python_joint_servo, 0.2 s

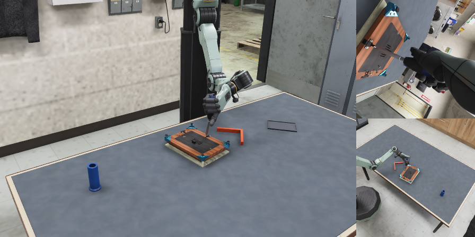R joints -13 33 85 -64 -82 -31, 729 -98 195, -11 -96 -27, 98 -7 -17, 0, tips 81 115 94, 28 39 89, 7 36 72, -16 35 62. Torso joints 537. Base. Camera 2132 -265 836, -90 5 -44, 5 100 1
arm.servo_j([-0.219, 0.570, 1.489, -1.126, -1.440, -0.544])
arm.gripper.move(0.000)
arm.move_thumb(0.081, 0.115, 0.094)
arm.move_index(0.028, 0.039, 0.089)
arm.move_middle(0.007, 0.036, 0.072)
arm.move_ring(-0.016, 0.035, 0.062)
torso.move(0.537)
base.move(0.000, 0.000, 0.000)

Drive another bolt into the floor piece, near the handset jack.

arm.servo_j([-0.213, 0.567, 1.514, -1.106, -1.437, -0.568])
arm.move_thumb(0.079, 0.115, 0.096)
arm.move_index(0.028, 0.041, 0.080)
arm.move_middle(0.007, 0.041, 0.069)
arm.move_ring(-0.016, 0.039, 0.058)
